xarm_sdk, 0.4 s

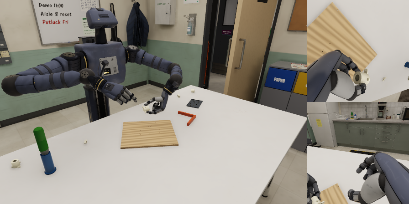R 532 -143 280, 18 65 -74, 97 -1 23, 27, tips 15 18 124, 15 76 125, 7 44 74, -10 40 66, -21 39 60. L 494 -6 176, -55 -80 -23, -41 2 91, 13, tips 15 -28 124, 16 -67 125, 7 -45 63, -10 -43 56, -22 -42 51. Camera 1186 -616 624, -66 63 -41, 69 73 0
right.set_servo_cartesian([532.0, -142.5, 280.4, 162.9, -39.4, 100.2])
right.set_gripper_position(241)
right.move_thumb(14.9, 17.5, 124.3)
right.move_index(15.3, 75.9, 125.0)
right.move_middle(6.5, 43.6, 74.1)
right.move_ring(-9.8, 40.5, 65.9)
right.move_little(-21.2, 38.9, 59.7)
left.set_servo_cartesian([493.9, -6.1, 176.4, 104.2, -20.1, -39.2])
left.set_gripper_position(119)
left.move_thumb(14.9, -27.5, 124.0)
left.move_index(15.6, -66.8, 124.8)
left.move_middle(6.5, -45.1, 62.6)
left.move_ring(-9.8, -42.6, 55.7)
left.move_little(-22.1, -41.9, 50.9)

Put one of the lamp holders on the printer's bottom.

right.set_servo_cartesian([518.4, -227.5, 304.4, 170.5, -13.9, 109.7])
right.move_index(15.3, 76.0, 125.0)
right.move_middle(6.5, 43.7, 74.2)
right.move_ring(-9.8, 40.5, 66.0)
right.move_little(-21.0, 39.0, 59.1)
left.set_servo_cartesian([474.8, 10.9, 148.6, 130.4, -16.9, -63.5])
left.set_gripper_position(0)
left.move_thumb(16.1, -38.0, 121.4)
left.move_index(17.0, -56.3, 122.2)
left.move_middle(6.5, -44.8, 63.2)
left.move_ring(-9.9, -42.4, 55.8)
left.move_little(-21.6, -41.1, 51.1)
